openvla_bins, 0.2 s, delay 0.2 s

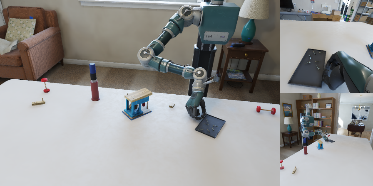R 301 129 1083, 32 94 13, -74 33 -58, 0, tips 18 36 107, 18 58 108, 7 43 74, -10 40 66, -21 39 60. Base. Camera 662, 1 -86 -51

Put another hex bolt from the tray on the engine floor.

127 129 130 128 126 126 0 128 128 128 128 128 128 128 128 128 128 128 128 128 128 128 128 128 128
